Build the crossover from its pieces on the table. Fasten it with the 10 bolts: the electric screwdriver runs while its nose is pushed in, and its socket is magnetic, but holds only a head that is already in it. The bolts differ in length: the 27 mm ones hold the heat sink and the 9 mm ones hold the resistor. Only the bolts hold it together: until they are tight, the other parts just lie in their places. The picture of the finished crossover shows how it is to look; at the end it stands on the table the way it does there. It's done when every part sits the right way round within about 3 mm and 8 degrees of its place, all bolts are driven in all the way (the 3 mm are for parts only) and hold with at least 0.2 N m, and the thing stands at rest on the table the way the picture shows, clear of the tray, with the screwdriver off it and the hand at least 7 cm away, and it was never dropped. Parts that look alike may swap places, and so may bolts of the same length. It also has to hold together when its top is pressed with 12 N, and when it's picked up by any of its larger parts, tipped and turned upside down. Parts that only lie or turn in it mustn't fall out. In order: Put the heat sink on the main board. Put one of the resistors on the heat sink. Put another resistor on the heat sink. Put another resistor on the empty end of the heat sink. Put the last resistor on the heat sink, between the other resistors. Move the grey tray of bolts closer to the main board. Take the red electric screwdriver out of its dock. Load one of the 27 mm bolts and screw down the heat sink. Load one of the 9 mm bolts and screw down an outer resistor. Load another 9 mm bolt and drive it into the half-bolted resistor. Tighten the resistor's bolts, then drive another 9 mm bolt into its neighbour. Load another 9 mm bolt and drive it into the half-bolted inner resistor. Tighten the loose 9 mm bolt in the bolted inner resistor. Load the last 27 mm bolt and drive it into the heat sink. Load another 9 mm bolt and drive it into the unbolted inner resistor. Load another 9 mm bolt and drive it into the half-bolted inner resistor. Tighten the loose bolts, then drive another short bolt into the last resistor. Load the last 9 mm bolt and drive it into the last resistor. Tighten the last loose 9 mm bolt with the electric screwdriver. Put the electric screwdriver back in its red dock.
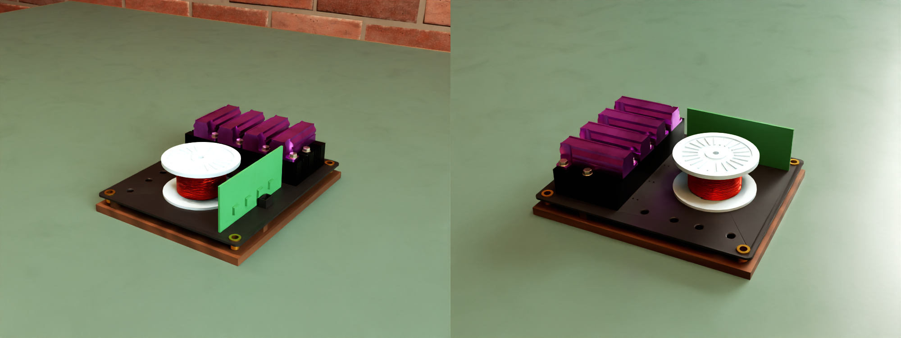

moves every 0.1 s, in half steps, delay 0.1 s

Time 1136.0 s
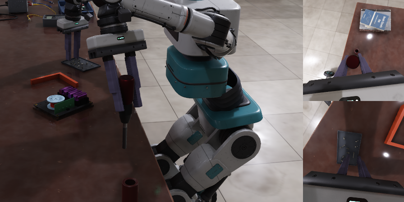C525 R423685743493599510432503427029e474616798 L486624516521593469414502448038e541590559

L471490607504522500500e512474511
L472494608504520500500
L471496610506520501500e498480512
L471498610506522501500
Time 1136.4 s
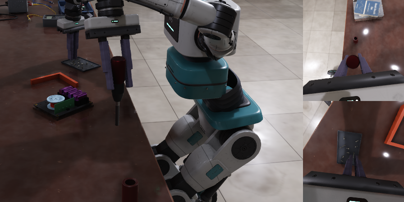C525 R423684743493599510432503427010e474616798 L481621537516593468408503462038e542586561

L470496609504522502500
L470498609502520501500
L471500607502520501500e476474523
L469502606504522502500
